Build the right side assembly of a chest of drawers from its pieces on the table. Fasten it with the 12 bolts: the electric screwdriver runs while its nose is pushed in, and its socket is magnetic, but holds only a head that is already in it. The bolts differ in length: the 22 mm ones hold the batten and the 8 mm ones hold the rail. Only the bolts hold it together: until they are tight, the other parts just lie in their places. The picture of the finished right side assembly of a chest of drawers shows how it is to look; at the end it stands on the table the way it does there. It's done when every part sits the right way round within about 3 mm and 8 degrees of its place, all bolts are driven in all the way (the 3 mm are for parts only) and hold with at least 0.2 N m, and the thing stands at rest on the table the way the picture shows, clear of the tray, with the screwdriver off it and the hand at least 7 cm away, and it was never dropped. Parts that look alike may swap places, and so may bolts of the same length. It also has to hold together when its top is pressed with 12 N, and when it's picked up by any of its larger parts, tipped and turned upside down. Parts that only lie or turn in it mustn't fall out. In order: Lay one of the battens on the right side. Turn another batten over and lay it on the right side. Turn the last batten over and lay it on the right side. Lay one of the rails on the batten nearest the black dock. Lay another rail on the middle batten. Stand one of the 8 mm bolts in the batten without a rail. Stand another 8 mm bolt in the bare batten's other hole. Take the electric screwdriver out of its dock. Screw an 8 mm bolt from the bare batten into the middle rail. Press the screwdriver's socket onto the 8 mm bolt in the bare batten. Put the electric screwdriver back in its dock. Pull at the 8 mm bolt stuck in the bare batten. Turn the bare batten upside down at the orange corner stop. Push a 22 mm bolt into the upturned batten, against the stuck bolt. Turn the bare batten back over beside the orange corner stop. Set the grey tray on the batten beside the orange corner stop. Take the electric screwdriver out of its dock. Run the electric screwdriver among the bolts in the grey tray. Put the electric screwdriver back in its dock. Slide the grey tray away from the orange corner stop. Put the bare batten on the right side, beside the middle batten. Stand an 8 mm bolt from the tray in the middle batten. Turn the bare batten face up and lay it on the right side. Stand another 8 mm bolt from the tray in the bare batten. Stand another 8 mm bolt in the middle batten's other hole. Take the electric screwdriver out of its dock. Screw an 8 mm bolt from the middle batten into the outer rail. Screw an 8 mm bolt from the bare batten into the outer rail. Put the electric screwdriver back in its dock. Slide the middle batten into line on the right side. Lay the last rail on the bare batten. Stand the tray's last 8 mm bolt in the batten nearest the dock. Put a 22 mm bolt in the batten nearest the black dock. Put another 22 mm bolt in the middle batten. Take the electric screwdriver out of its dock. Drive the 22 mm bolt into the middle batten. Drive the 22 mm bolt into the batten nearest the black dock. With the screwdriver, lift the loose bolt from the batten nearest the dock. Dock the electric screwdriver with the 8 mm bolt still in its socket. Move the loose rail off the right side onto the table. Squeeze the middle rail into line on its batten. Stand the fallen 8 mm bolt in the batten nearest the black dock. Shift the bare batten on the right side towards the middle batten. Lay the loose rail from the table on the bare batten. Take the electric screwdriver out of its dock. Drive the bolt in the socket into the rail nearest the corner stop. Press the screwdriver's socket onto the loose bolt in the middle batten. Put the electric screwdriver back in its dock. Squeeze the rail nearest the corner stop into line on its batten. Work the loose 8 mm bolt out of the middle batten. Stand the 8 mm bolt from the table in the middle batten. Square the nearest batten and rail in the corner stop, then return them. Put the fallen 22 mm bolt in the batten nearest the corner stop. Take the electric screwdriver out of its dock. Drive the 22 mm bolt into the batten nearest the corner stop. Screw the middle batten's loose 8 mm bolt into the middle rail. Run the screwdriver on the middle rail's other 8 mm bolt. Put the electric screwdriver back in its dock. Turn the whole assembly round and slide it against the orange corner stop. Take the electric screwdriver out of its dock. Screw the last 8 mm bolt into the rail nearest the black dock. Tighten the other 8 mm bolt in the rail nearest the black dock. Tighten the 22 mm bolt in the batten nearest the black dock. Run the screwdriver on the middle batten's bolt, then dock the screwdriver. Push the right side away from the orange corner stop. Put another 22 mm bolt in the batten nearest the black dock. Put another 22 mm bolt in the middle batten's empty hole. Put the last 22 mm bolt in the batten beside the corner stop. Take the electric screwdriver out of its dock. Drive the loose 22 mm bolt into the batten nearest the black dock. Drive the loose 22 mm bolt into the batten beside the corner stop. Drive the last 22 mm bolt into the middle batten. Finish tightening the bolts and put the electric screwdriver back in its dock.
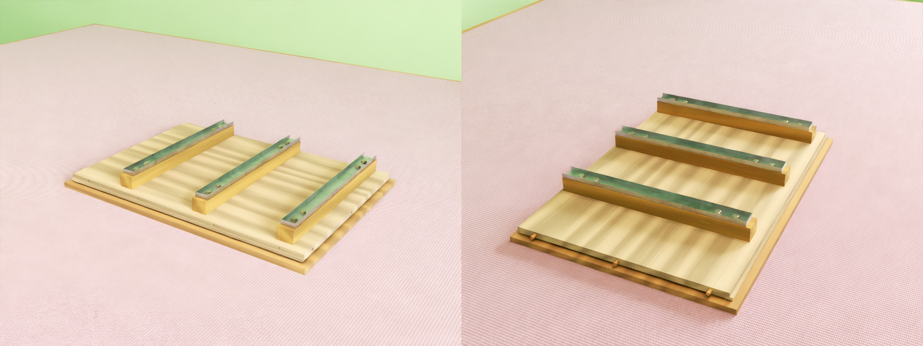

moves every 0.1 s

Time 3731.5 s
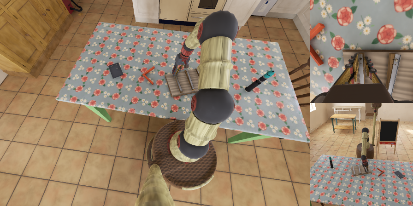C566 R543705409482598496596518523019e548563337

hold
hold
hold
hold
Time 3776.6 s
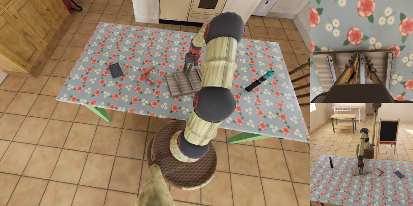C566 R568705416500600501598500522020e554565339

hold
hold
hold
hold
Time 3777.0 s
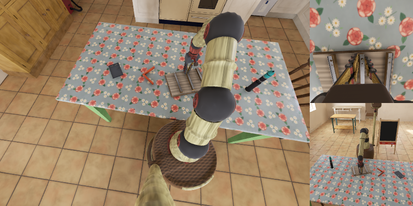C566 R568705416500600501598500522020e554565339

hold
hold
hold
hold
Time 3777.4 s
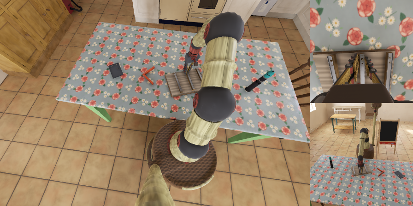C566 R568705416500600501598500522020e554565339

hold
hold
hold
hold
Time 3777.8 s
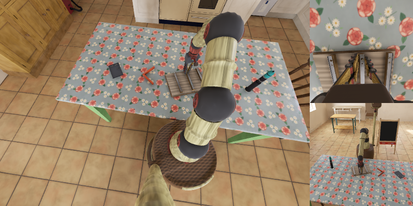C566 R568705416500600501598500522020e554565339

hold
hold
hold
hold
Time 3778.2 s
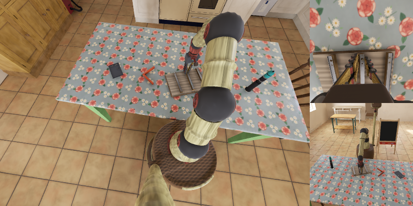C566 R568705416500600501598500522020e554565339

hold
hold
hold
hold
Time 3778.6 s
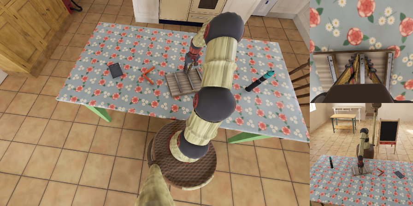C566 R568705416500600501598500522020e554565339

hold
hold
hold
hold
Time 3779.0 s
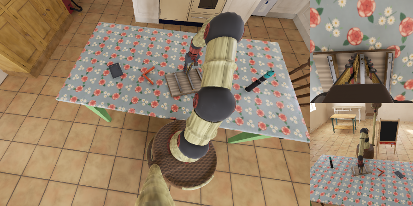C566 R568705416500600501598500522020e554565339

hold
hold
hold
hold
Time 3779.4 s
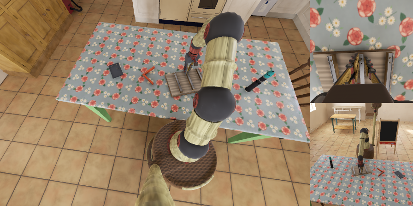C566 R568705416500600501597500522017e554565339

hold
hold
hold
hold
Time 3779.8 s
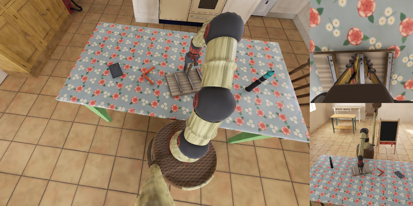C566 R568705416500600501597500522017e554565339

hold
hold
hold
hold
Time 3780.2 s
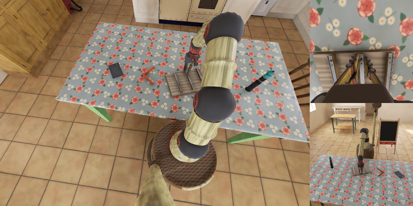C566 R568705416500600501597500522017e554565339

hold
hold
hold
hold
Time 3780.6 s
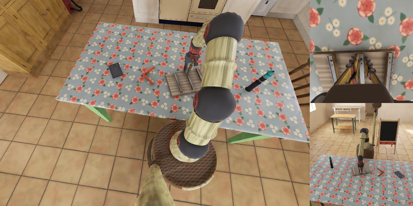C566 R568705416500600501597500522017e554565339

hold
hold
hold
hold
